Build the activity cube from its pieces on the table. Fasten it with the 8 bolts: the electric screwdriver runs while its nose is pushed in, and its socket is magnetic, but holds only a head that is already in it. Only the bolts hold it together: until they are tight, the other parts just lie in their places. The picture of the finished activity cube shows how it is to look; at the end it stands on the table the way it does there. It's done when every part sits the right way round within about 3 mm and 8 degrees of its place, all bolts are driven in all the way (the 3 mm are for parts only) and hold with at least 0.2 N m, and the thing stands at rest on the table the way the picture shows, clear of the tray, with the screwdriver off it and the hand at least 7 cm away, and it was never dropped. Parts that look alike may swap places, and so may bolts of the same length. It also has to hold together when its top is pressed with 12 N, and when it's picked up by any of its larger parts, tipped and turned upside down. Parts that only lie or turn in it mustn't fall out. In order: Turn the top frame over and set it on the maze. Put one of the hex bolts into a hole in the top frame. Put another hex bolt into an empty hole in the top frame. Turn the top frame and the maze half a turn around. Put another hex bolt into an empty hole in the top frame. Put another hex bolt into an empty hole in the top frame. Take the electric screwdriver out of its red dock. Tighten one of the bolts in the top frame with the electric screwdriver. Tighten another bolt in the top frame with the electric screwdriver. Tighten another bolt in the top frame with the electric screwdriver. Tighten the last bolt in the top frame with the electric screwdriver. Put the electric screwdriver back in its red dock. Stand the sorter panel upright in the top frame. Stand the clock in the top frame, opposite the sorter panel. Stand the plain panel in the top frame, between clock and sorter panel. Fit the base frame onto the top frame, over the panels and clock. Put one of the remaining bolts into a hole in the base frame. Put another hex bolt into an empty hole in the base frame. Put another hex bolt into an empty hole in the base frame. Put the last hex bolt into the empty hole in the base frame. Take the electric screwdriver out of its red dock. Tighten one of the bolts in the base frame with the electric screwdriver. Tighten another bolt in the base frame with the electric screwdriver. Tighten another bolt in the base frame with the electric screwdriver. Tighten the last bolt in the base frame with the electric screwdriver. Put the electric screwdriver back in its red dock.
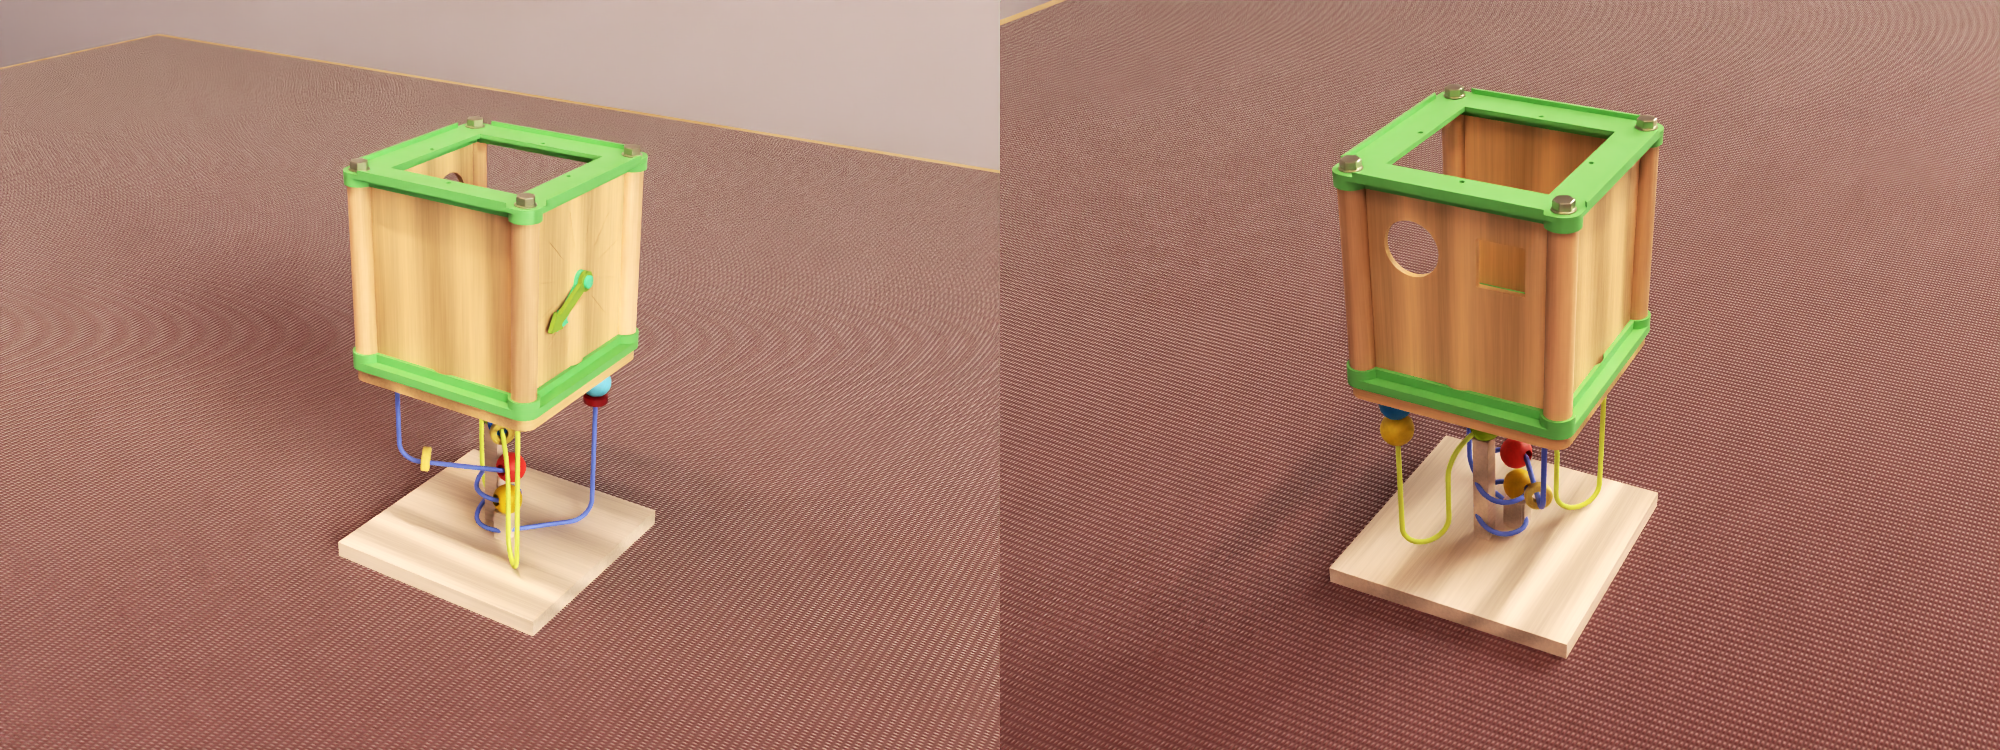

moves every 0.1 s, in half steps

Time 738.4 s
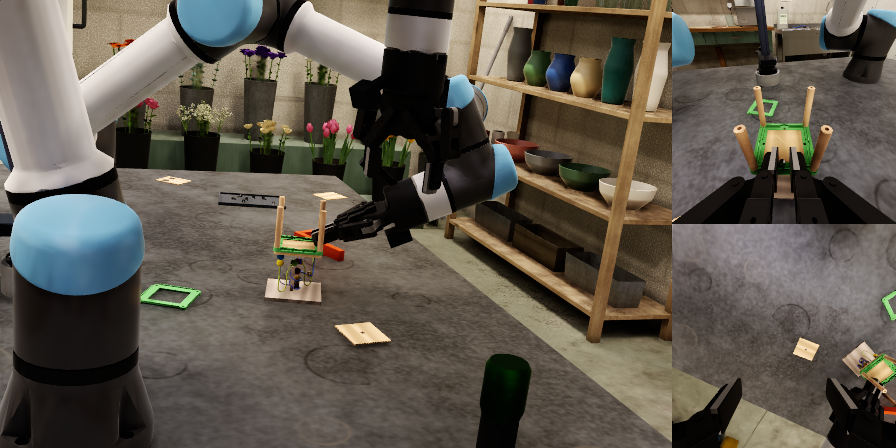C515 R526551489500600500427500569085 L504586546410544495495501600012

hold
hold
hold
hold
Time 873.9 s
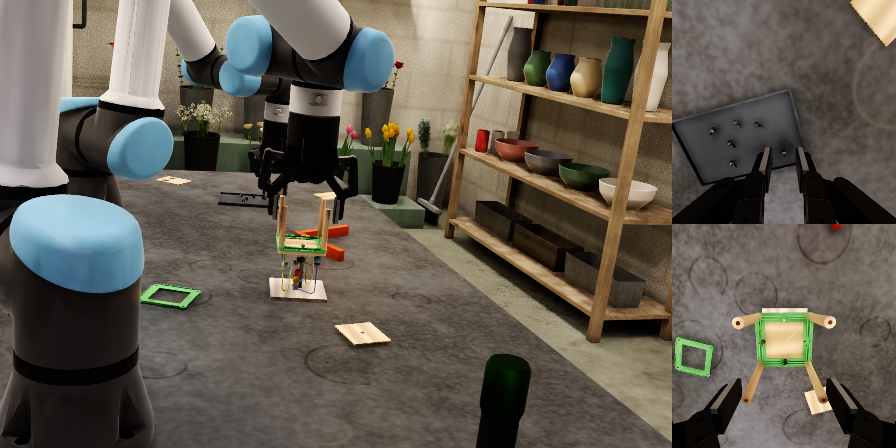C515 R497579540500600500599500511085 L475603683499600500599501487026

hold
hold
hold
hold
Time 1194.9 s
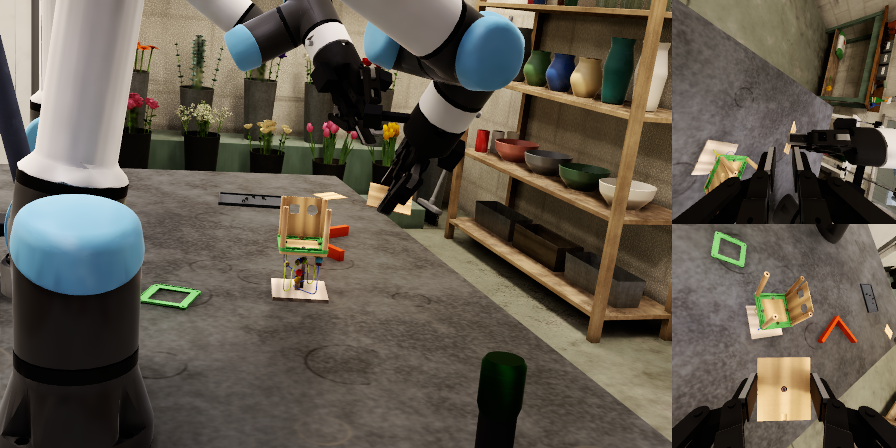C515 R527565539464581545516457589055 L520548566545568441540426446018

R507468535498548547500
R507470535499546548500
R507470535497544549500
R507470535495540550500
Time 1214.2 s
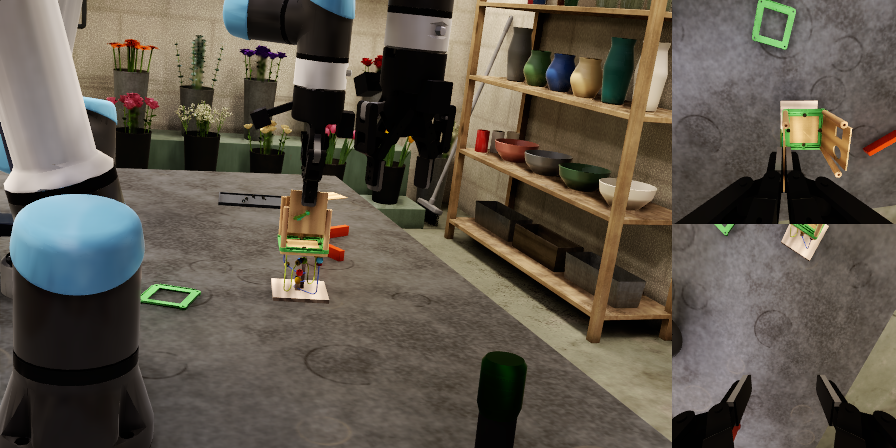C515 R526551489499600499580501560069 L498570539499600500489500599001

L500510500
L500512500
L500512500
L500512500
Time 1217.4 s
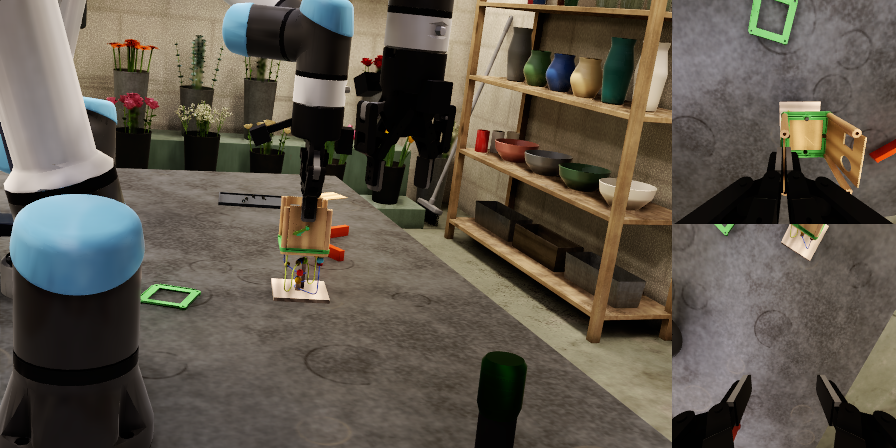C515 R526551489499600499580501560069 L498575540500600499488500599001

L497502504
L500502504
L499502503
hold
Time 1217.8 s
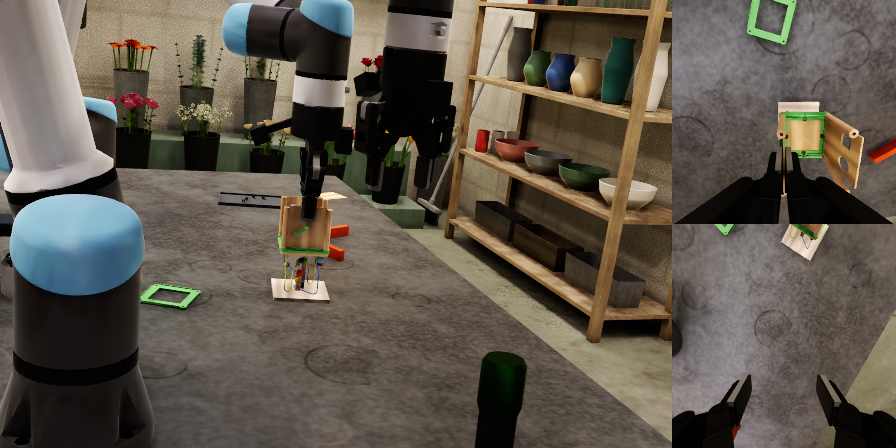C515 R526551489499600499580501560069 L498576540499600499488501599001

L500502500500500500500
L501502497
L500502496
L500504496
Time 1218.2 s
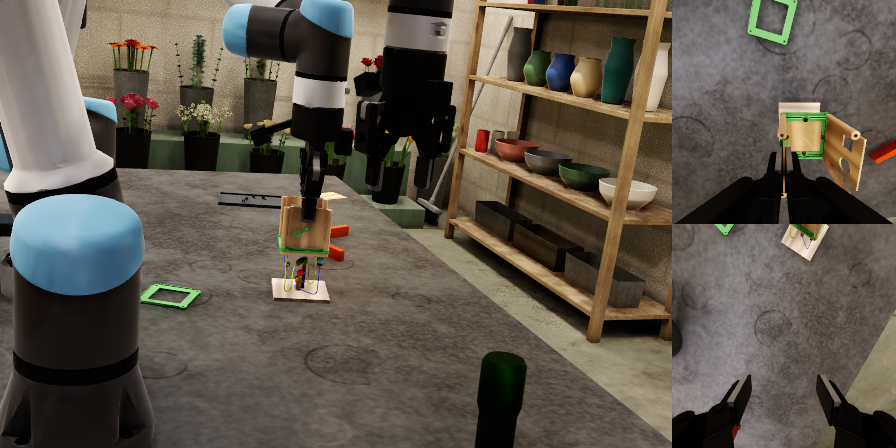C515 R526551489499600499580501560069 L498576540499600500488500599001

hold
L500502500
hold
hold
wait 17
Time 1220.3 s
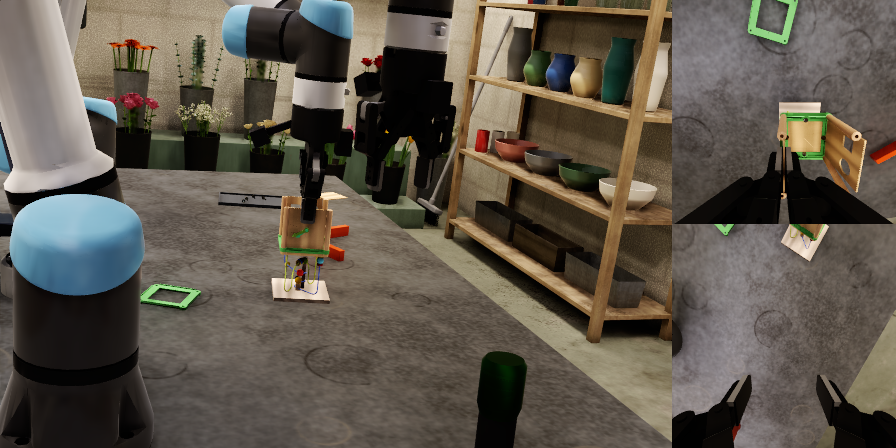C515 R526551489499600499580501560069 L498576540499600499488500599001

hold
L502498495508500502500
L502498487518500504500
L501498486524500503500
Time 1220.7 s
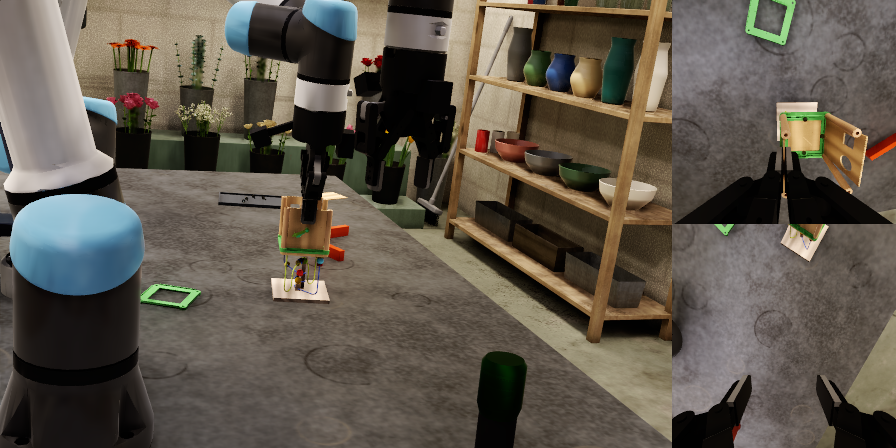C515 R526551489499600499580501560069 L498576538498600508488492599001

L501500488523500501514
L501500493513500500508
hold
hold
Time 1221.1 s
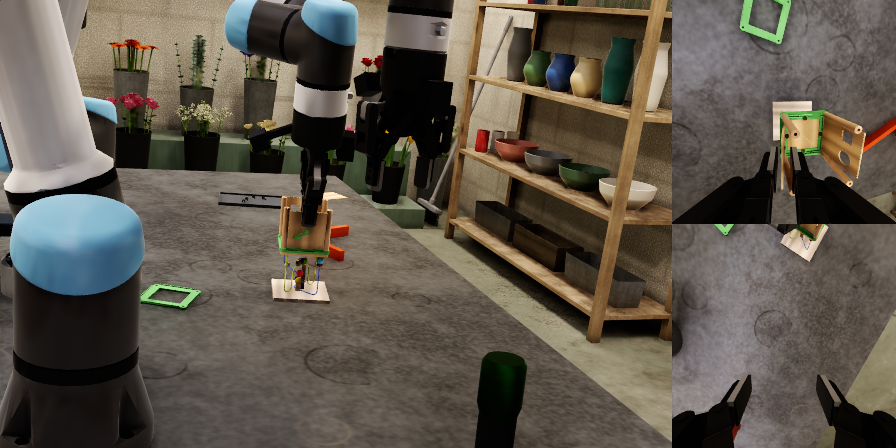C515 R526551489499600499580501560069 L498576537498599517488483598014

hold
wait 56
L502494499
L501484497
L500472500
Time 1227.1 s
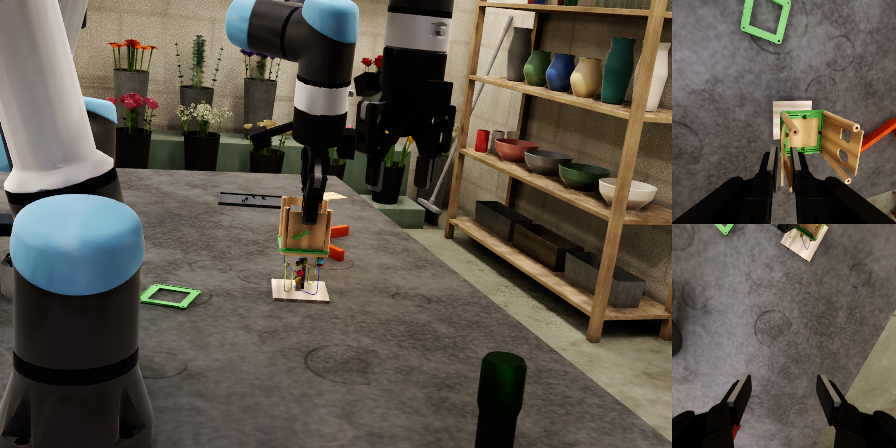C515 R526551489499600499580501560069 L498574537498599516488483598014

L502466508500498500505
L505470529500496500500
L504478554500494500500
L503490578499494498500
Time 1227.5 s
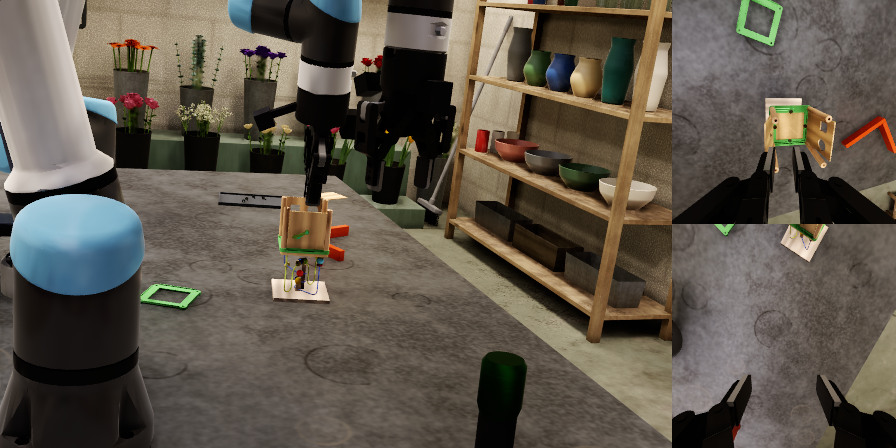C515 R526551489499600499580501560069 L499568543498599516485484598019

L503498594498492496504
L503502603500490496500
L504504605500490496503
L504506605501492497500
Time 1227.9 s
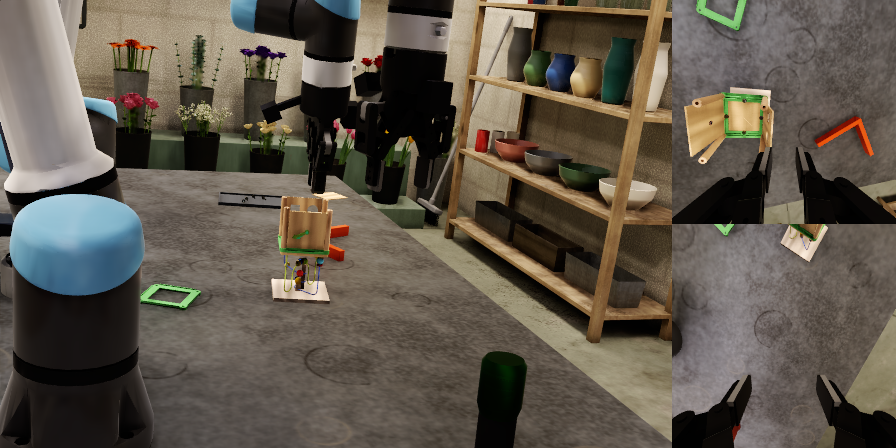C515 R526551489499600499580501560069 L500568564499599515478486597025

L504504605501490497504
L506504608500490496500
L504506609500490496504
L503510607501490497500
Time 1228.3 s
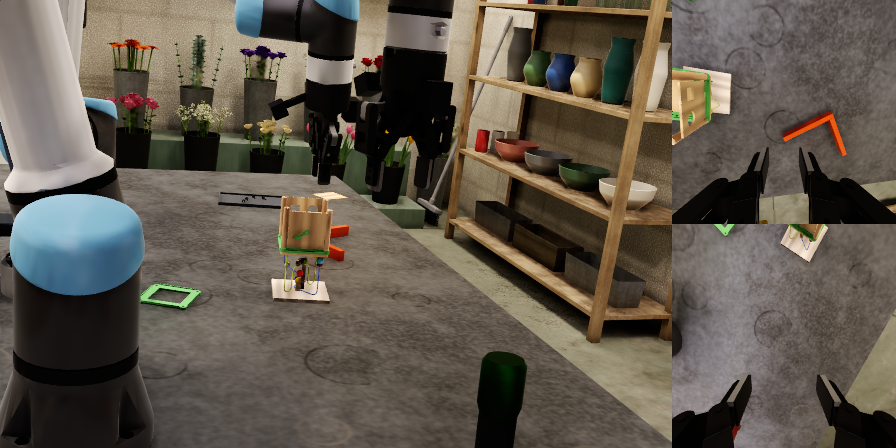C515 R526551489499600499580501560069 L501570587501599513471487595032

L505512602501490497503
L508512603501492497500
L509512604502492495504
L505514606502490495500
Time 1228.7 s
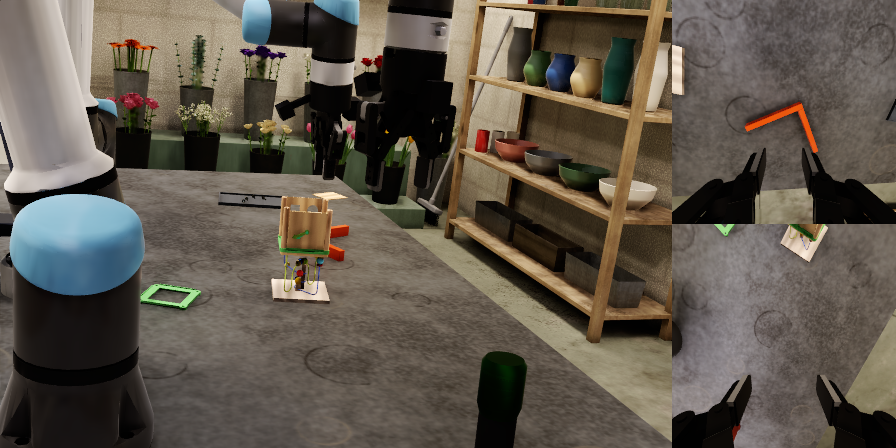C515 R526551489499600499580501560069 L502572610502599513465489593039

L502516606501490497504
L504516605501490497500
L504516600500490496503
L505516602500490496500
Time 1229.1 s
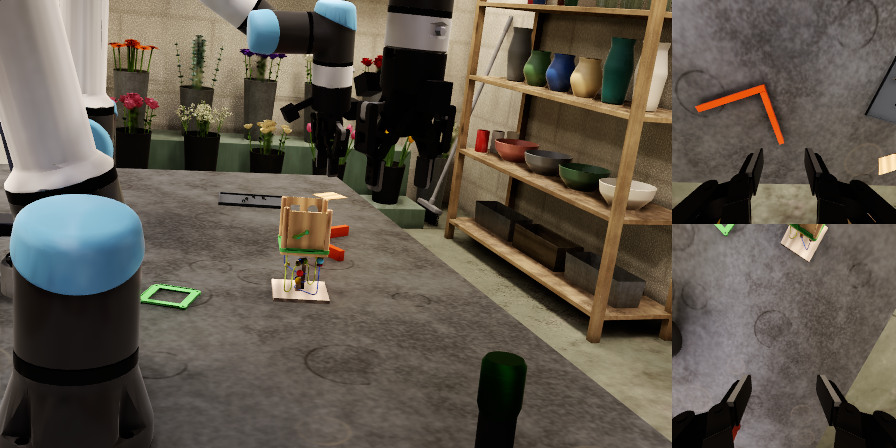C515 R526551489499600499580501560069 L503576632504599512457491590045

L504516600501490497504
L503516603501490497500
L502518606501490497504
L504522605500492496500
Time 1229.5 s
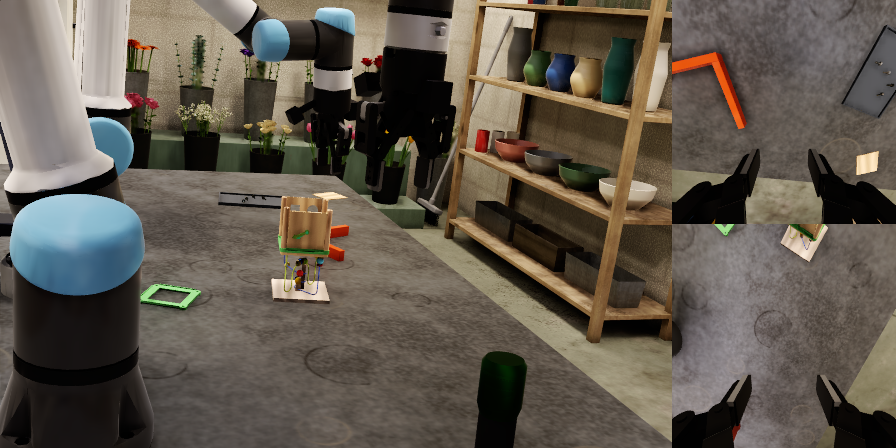C515 R526551489499600499580501560069 L504579654505599511451493587052

L506524604500492496503
L506522599501490497500
L504522600499490498504
L505522602500490496500
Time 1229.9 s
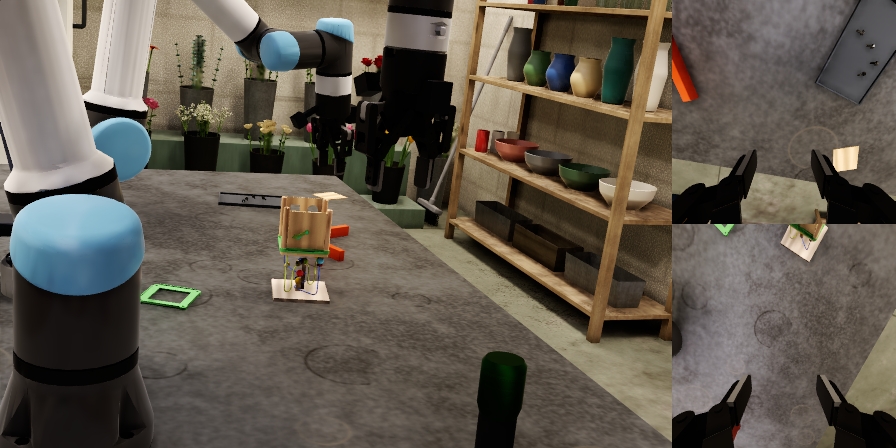C515 R526551489499600499580501560069 L505584674506599511445495584059

L503522603500490496503
L504524605500490496500
L507524601498490496504
L506526599499492498500
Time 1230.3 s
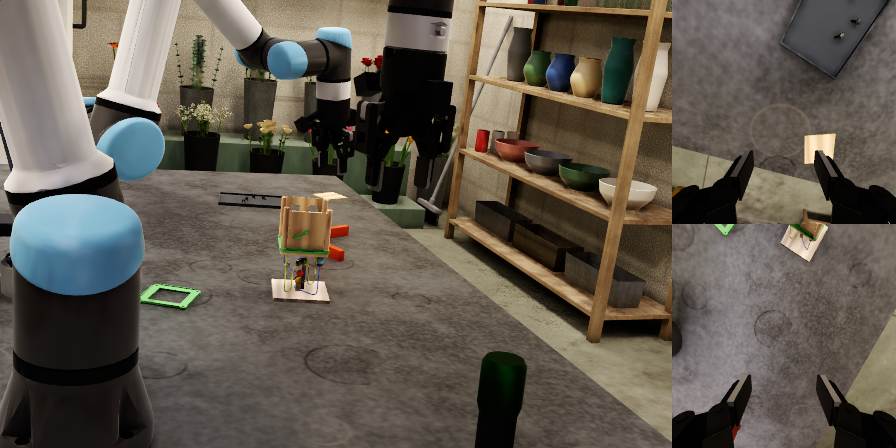C515 R526551489499600499580501560069 L506589699508599509439498579064

L504530596501492497500
L503534578500492496500
L504536557501494497500
L503540535
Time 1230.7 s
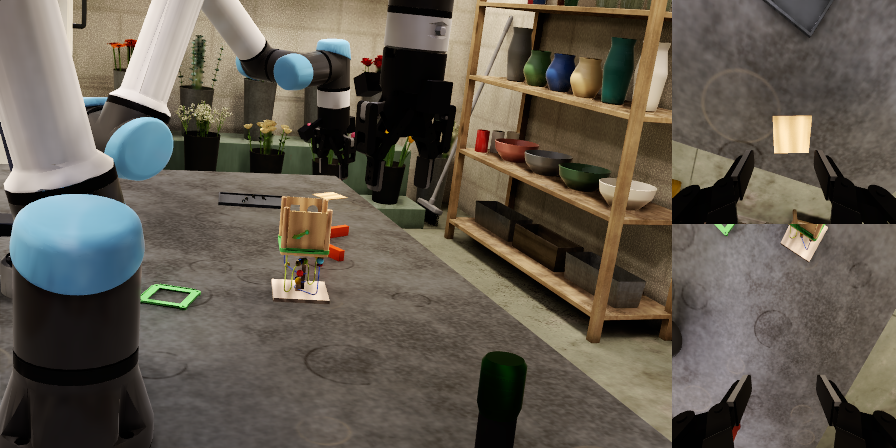C515 R526551489499600499580501560069 L507596716509599509434500576064

L502540517502498499505
L502532504
L502518499500500500495
L501508497
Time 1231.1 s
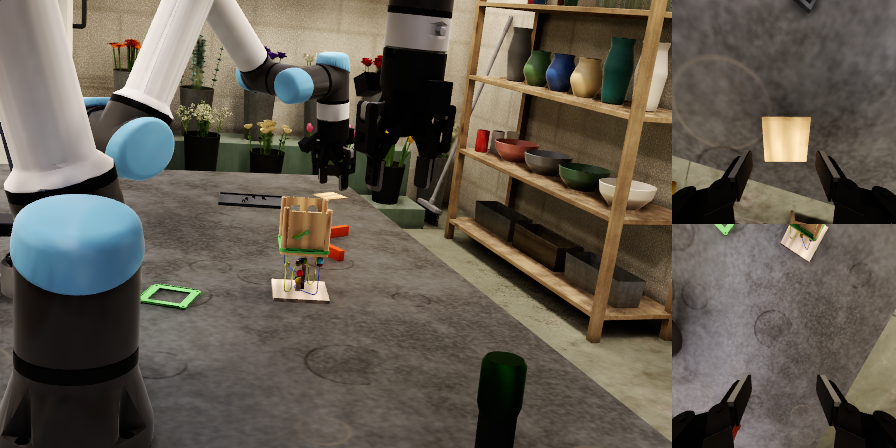C515 R526551489499600499580501560069 L508603718509599509434499575068

hold
hold
L500500500
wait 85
L500500500501500497503
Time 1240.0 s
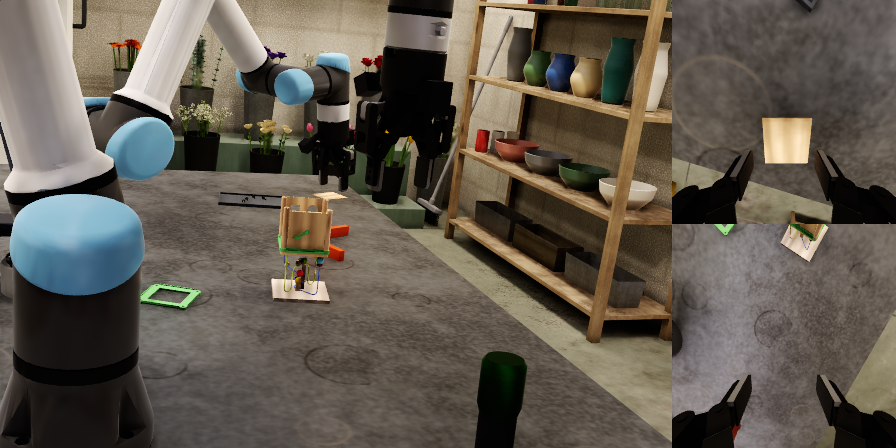C515 R526551489499600499580501560069 L508603718510599509434500575066

L501502502503500494503
L500504504507500492493
L500508504510502490500
L499510503509502488500
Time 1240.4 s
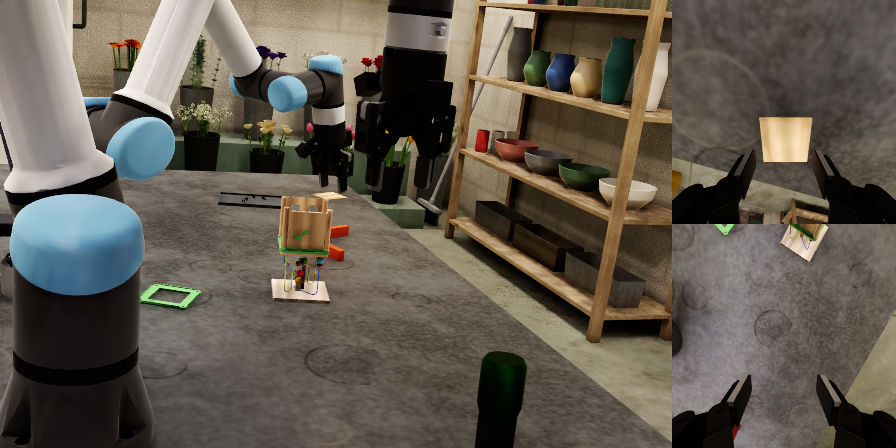C515 R526551489499600499580501560069 L508604719515598513434500575061

L498510501507500492500
L500510500504500495500
L500510500
L500508500500500500503
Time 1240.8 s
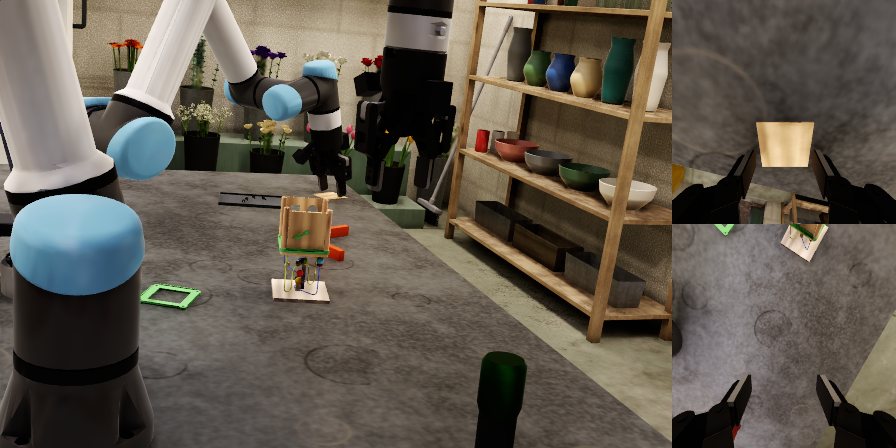C515 R526551489499600499580501560069 L508607719519597517435500576062

L500504500
L502504499500500500495
hold
L500502500
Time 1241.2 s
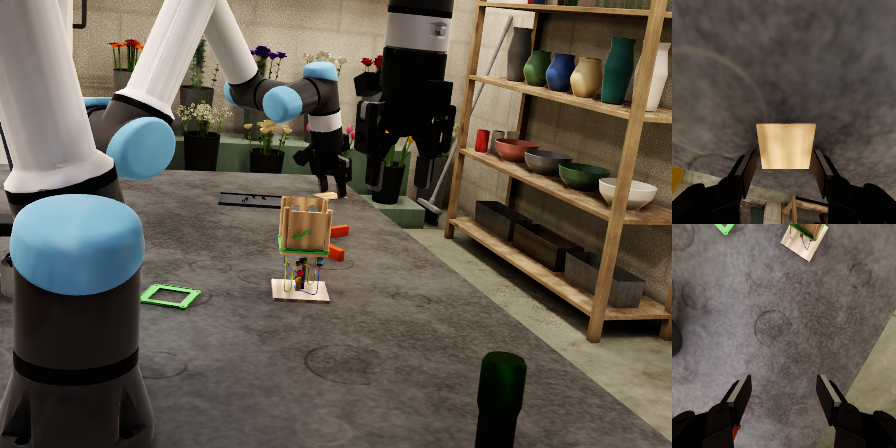C515 R526551489499600499580501560069 L508607719519597517435500576060

L500502500
L500504500
L500504500
hold
L500502500
hold
L500500500
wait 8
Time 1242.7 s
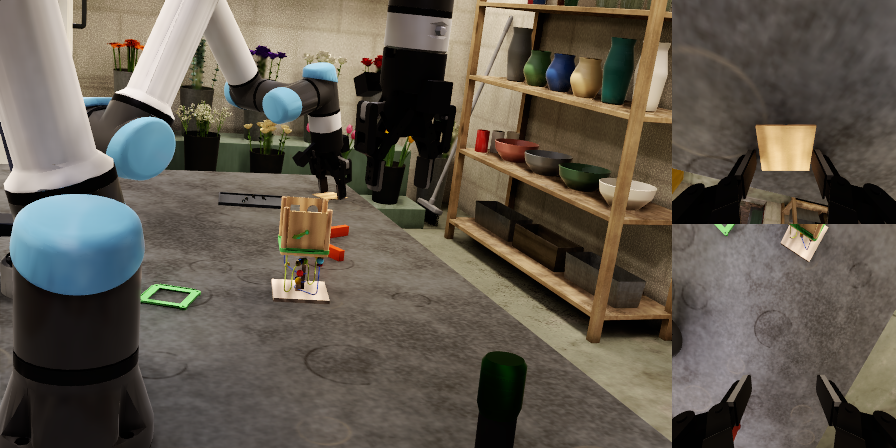C515 R526551489499600499580501560069 L508608719519597517435500576060

L497500499500500500491
hold
hold
hold
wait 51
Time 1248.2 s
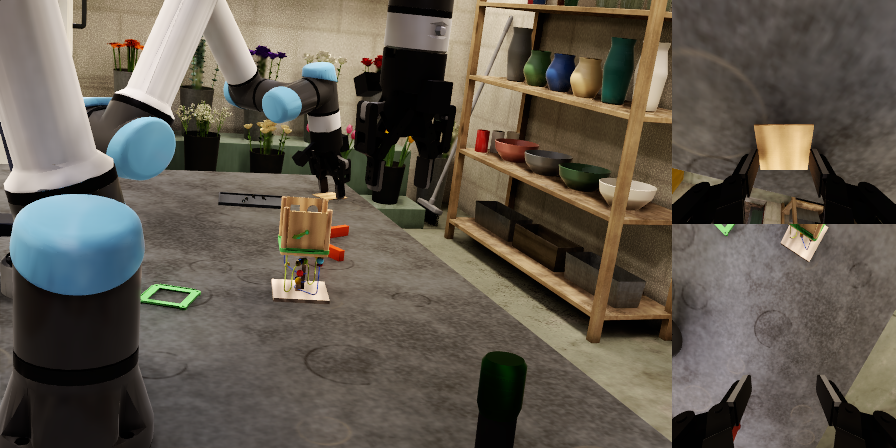C515 R526551489499600499580501560069 L507608719519597517435500576054

R501500502500498500503 L500500500
R501496511504494503503 L500494500
R502492521507486505492 L500484500
R507490537513472507500 L501468497
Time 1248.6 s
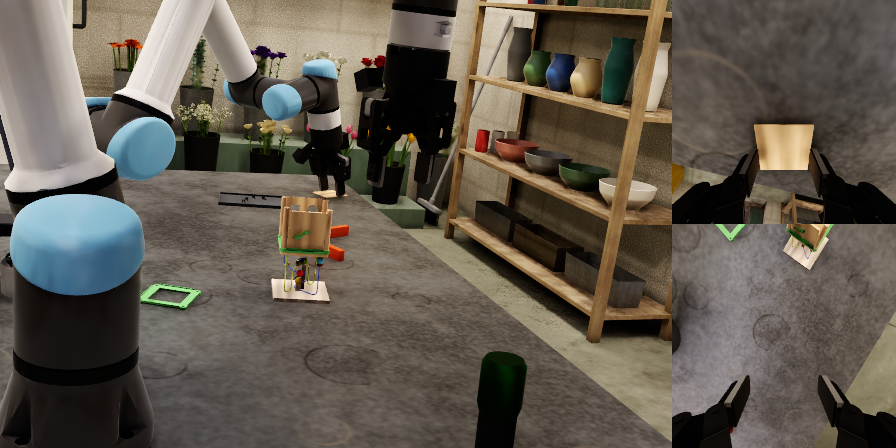C515 R526550492497600503575500566062 L507605719519597517435500576054

R511486553519460510483 L502456495500502500500
R512484564525454512500 L503450480497508499500
R511484571528450510494 L504448461495514498500
R513484575530448509500 L505448438492522498500
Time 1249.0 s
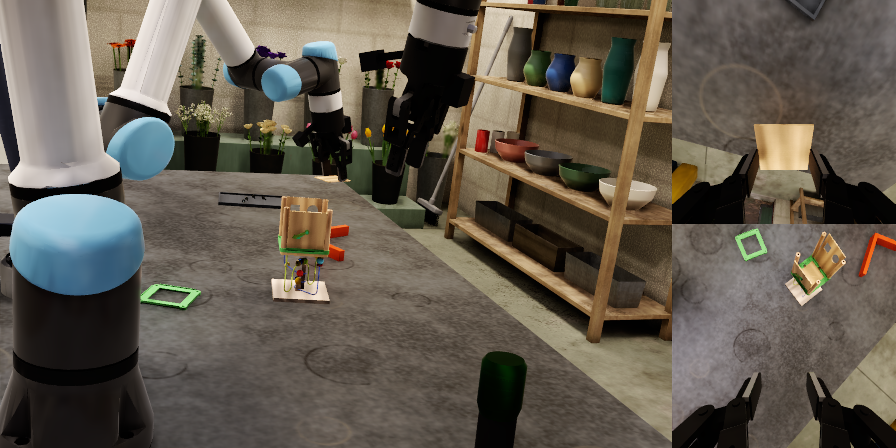C515 R529546506486598517548491587049 L508595713521597513440502580054

R515486578533448507492 L507452421489528497500
R515488578537448505500 L509456411488532495500
R514488577538450502493 L510460406488532495500
R517490577538450500500 L512462400487534493500
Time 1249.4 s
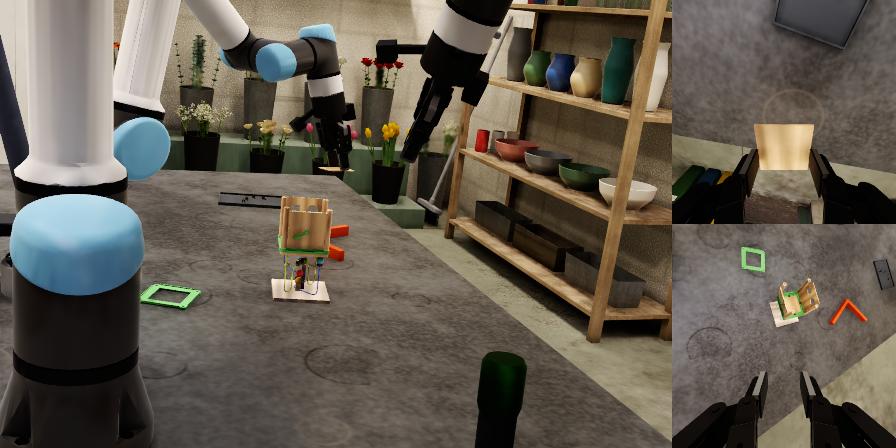C515 R532544523474590534513469594035 L510585693526596501461510591054

R517492577540452499493 L511462399488534491500
R517496577544454497500 L512464400488534491500
R517498577545454494492 L515464401490534490500
R517500577545458491500 L513466402489534488500
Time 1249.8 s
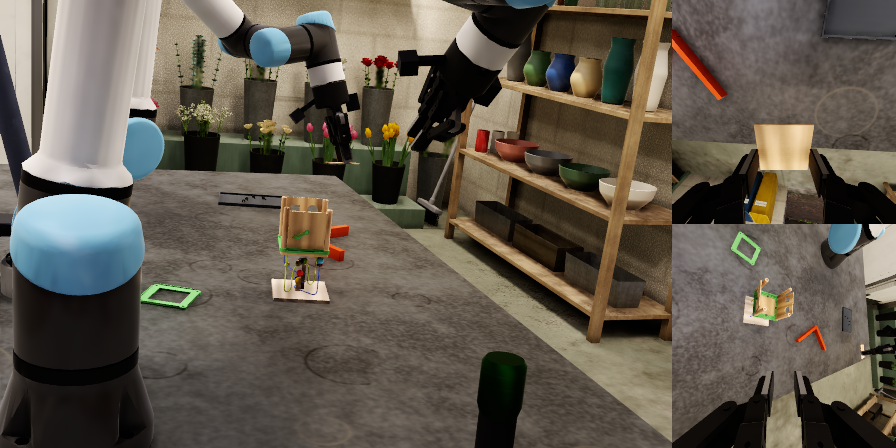C515 R536543540463579548480442579022 L512578672532594487485519597054

R515500578544462490496 L512464400490534485500
R508504570538468491500 L512464400491534484500
R499510562530476493500 L512464400491534484500
R490516549520486496500 L512468400491532484500
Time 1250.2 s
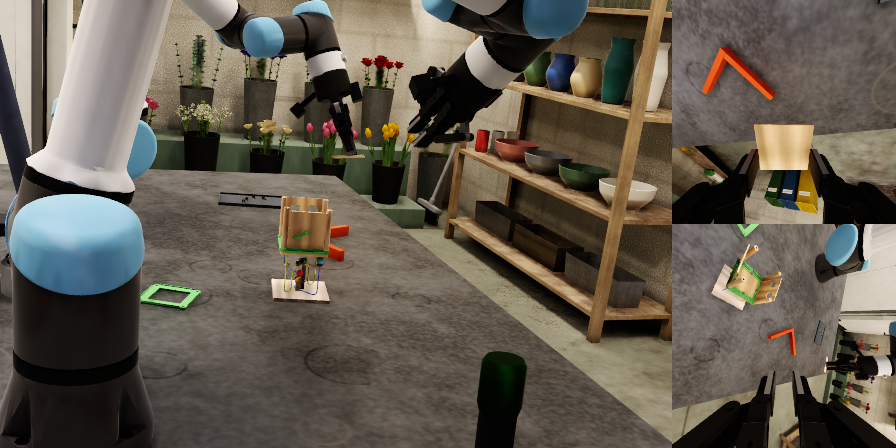C515 R537544554456569557461427557019 L515570650537589473512524596054

R485518535511494499500 L512472400490530482500
R486514524 L512472400491530480500
R490508515 L514472399493530479500
R495504507502500499500 L514470395495530478500
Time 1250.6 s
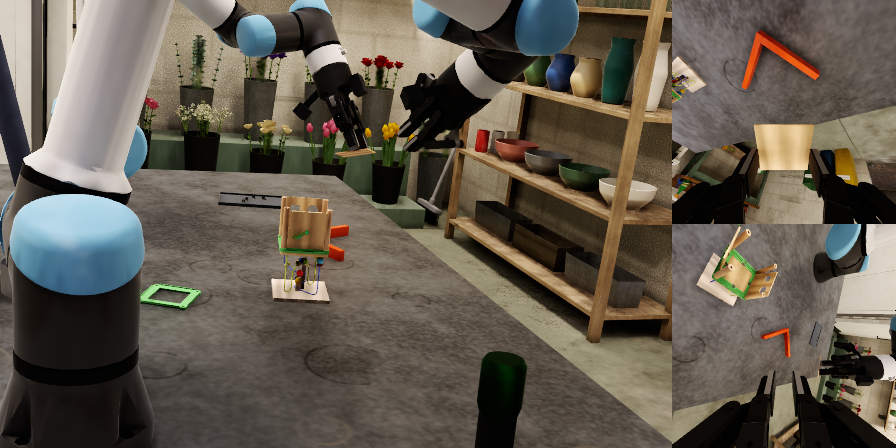C515 R534547559455567559460426554019 L517564628542582460536525590054

R498502501 L513472398495530478500
L512474400494528476500
R500500500 L512474400494528476500
L510476401496526475500
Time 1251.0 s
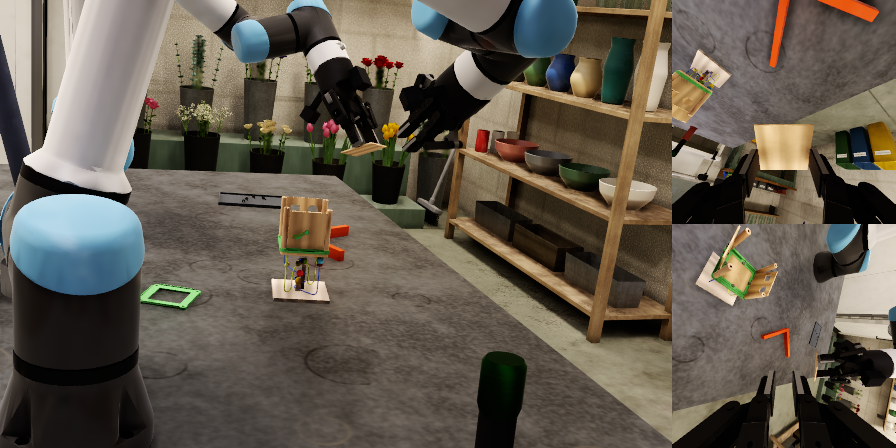C515 R534547559455567559460426554019 L520558607545573449558520579054

L509480399495526473500
L509482399494524472500
L511484399495522471500
L511486403496520472500
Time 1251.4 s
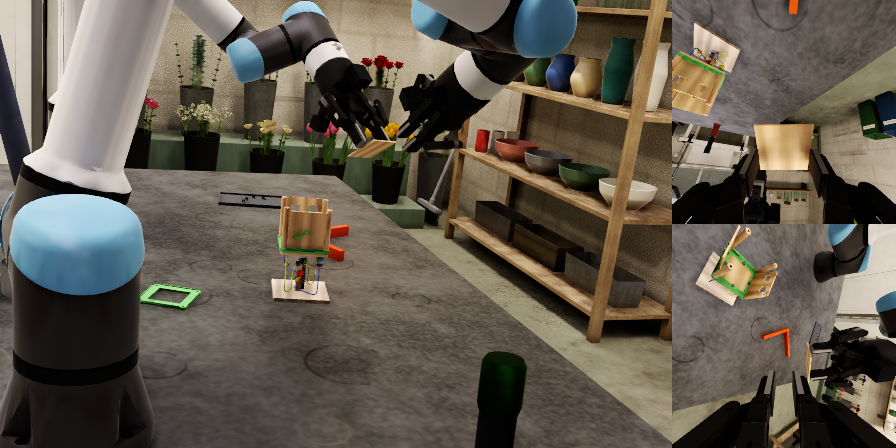C515 R534547559455567559460426554019 L521554587549564440572510569054

L508488414497518477500
L505490438497514481500
L504494461498510488500
L503498480
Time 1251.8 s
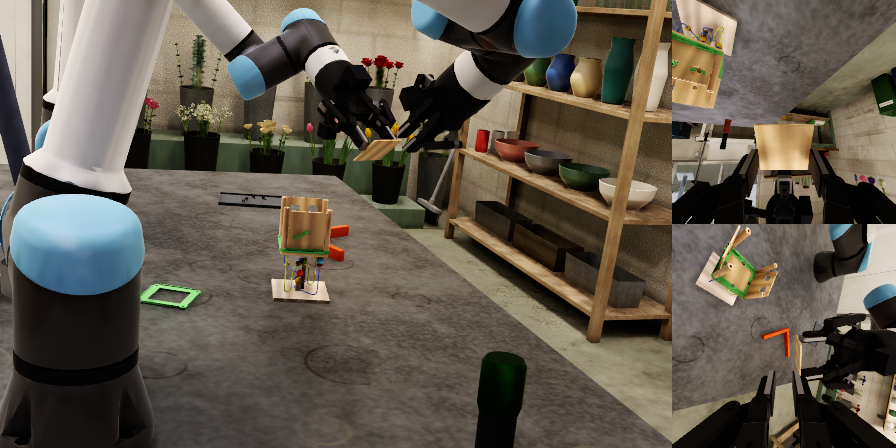C515 R534547559455567559460426554019 L523552573550556434580500560054

hold
L502500499499500498500
hold
hold
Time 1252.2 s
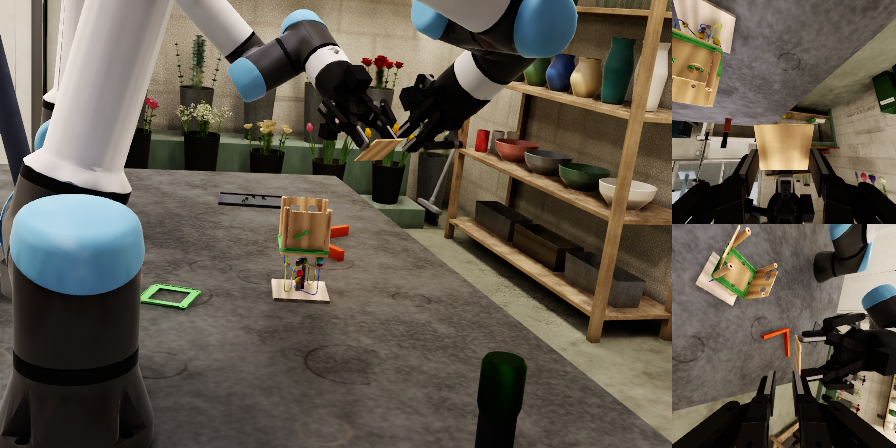C515 R534547559455567559460426554019 L523552572551555434580500560054

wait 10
R496500502
R494498506
R491496512
R488496516500500500503
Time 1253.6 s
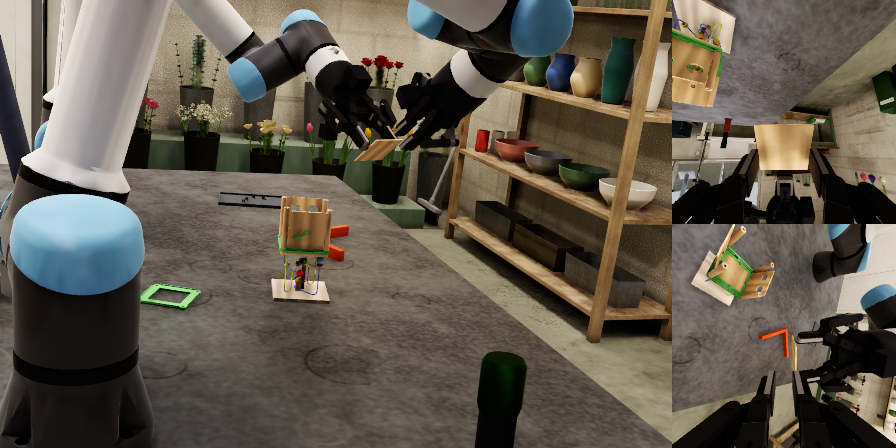C515 R532547561455567559460426554019 L523552572551555434580500560054

R484498517500500500503
R483500518500500500495
R483506518
R486512517502500499491
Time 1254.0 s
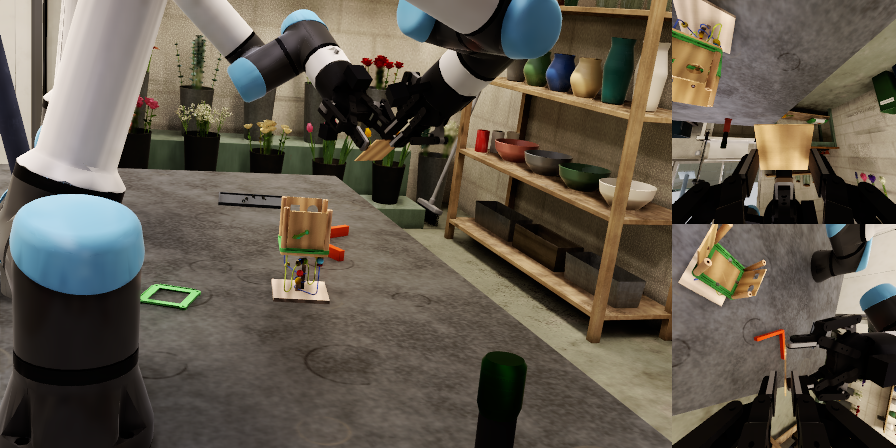C515 R529547565455567559460426554012 L523552572551555434580500560054

R486516517
R488516516
R492512511
R495508507
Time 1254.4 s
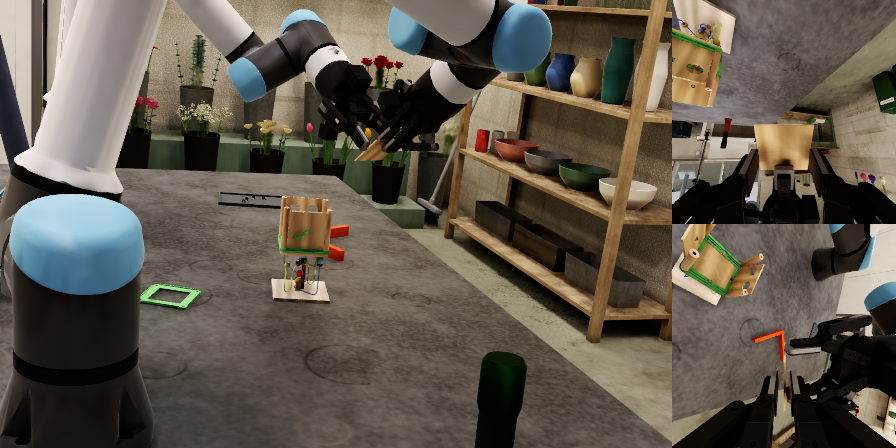C515 R527550568455567559459426553013 L523552572551555434580500560054

R497504504
hold
hold
R500500500500500500488
hold
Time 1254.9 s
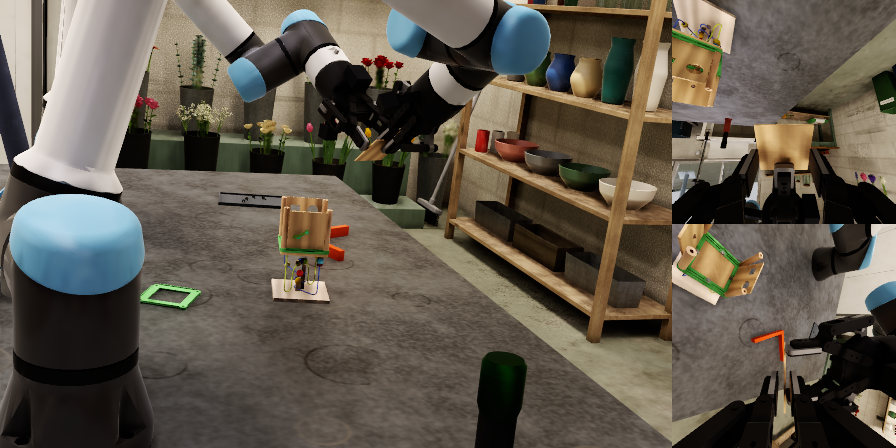C515 R527551568455567559459426553013 L523552572551555434580500560054

hold
hold
hold
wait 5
L498500501500500500515
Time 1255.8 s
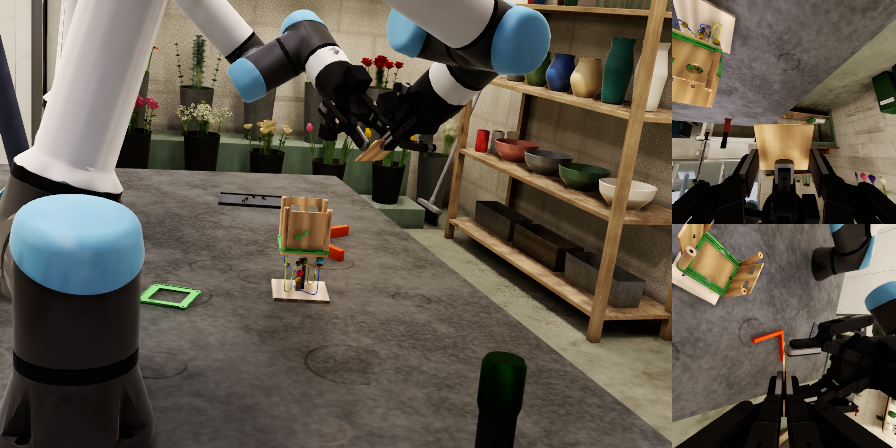C515 R527551568455567559459426553001 L523552572551555434580500560055

L498500501500500500514
hold
hold
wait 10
L500498500
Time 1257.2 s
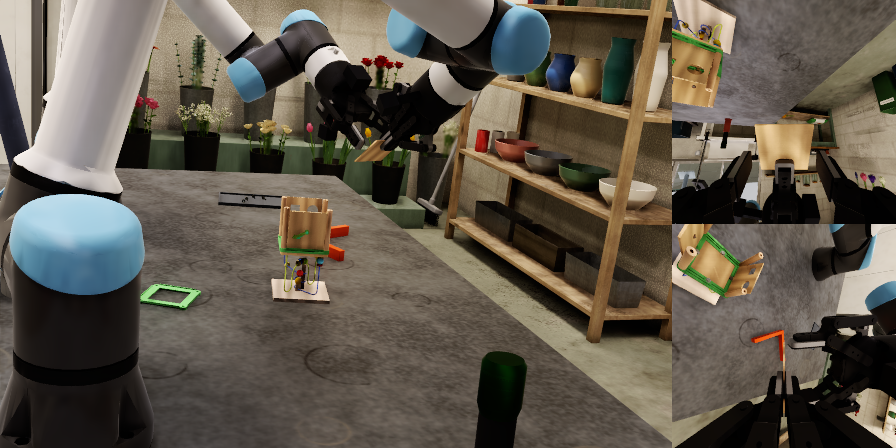C515 R527551568455567559459426553001 L523552572551555434580500560068

L497494506
R501498497 L491488514
R501494493 L482482526501500502500
R499490489500498496500 L474476537504498507500
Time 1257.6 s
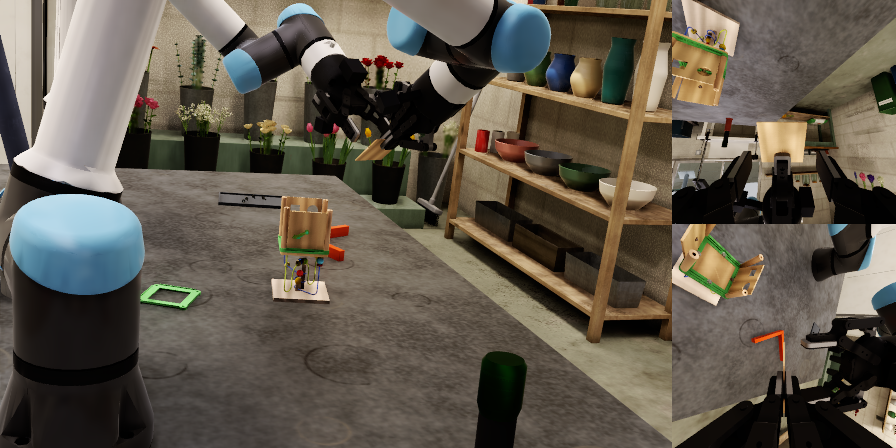C515 R527550567455567559459426553001 L520549577550556434580500561068

R490488481497490486500 L464476551509494516500
R477488474496484475500 L455480563514490526500
R460488472494474464500 L442486574523486538500
R445494470491468457500 L436496580530482547500
